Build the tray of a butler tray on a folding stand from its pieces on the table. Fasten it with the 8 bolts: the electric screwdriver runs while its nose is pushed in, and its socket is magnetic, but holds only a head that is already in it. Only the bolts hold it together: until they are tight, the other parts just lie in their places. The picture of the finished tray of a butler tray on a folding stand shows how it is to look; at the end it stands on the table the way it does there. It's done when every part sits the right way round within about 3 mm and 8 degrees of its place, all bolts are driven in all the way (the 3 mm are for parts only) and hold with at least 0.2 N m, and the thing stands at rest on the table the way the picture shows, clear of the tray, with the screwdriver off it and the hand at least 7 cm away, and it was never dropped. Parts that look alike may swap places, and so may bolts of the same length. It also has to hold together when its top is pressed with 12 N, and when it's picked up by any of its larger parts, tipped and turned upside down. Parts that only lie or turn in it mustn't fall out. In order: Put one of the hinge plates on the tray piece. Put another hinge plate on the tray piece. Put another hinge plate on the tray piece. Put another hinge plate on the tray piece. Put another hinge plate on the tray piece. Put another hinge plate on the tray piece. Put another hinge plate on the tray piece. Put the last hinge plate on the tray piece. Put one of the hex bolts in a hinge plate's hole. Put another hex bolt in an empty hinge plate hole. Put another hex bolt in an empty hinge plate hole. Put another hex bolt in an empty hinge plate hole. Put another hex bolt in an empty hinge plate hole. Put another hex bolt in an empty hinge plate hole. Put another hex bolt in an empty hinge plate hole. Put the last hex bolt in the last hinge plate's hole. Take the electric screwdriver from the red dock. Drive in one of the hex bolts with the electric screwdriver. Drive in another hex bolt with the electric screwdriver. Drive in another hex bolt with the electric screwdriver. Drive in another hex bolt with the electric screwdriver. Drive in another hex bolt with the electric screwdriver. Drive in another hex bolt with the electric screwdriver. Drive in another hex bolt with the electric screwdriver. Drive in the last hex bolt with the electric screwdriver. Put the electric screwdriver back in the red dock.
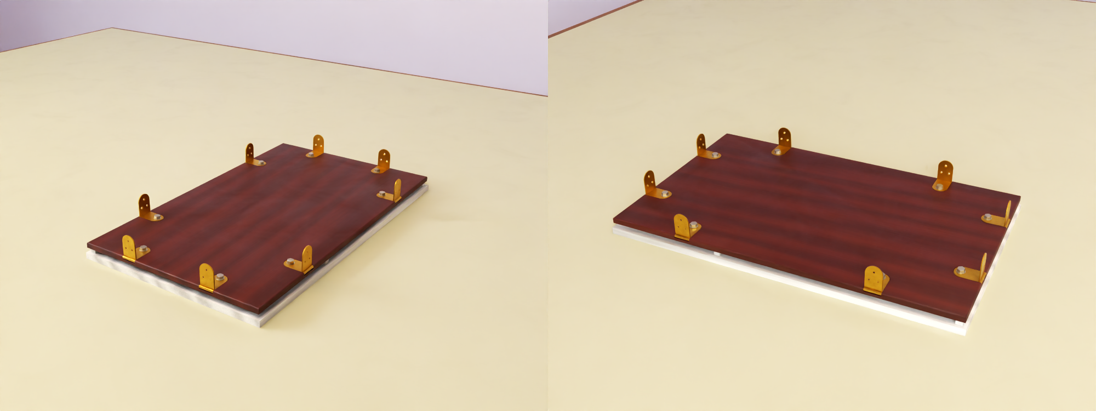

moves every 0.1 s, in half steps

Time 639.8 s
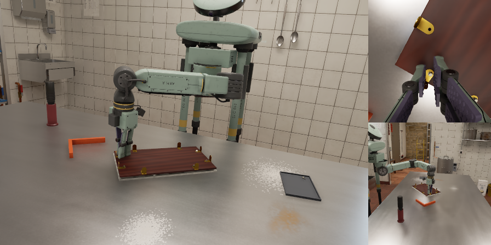C517 R457596460497600505577506436011e544539487

hold
hold
hold
hold
hold
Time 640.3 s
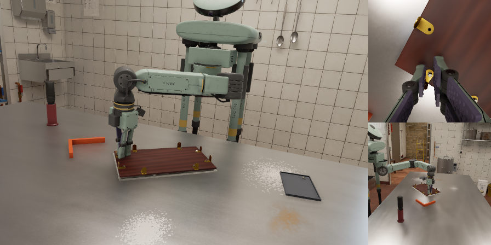C517 R457597460497600505577506436011e544539487

hold
hold
hold
hold
hold
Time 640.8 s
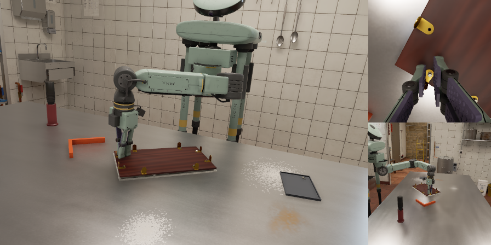C517 R457597460497600505577506436011e544539487

hold
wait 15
R500492500
R500480500
R504464500500496500500
R512452501500490500500
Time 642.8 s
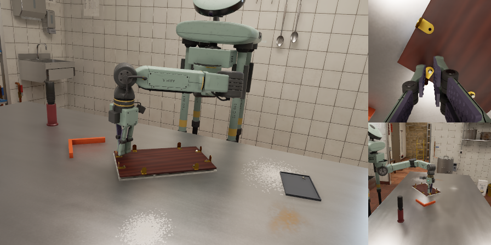C517 R457593460497600505577506437011e544537487

R524456500500480500500
R534472498501470497500
R542482496501462497500
R546488495501460497500
R546490495502460499500
